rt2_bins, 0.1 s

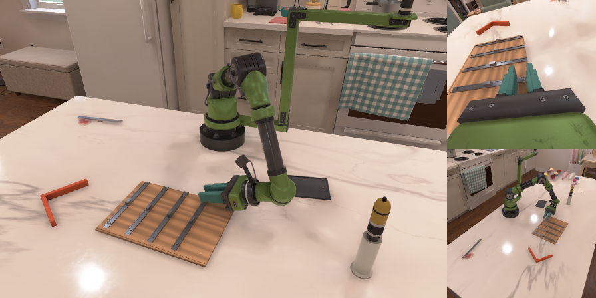R 350 75 41, -5 -95 -32, -100 5 0, 23. Camera 988 351 632, -79 -28 -54, -33 95 -1

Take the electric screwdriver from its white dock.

0 128 129 129 129 128 129 192
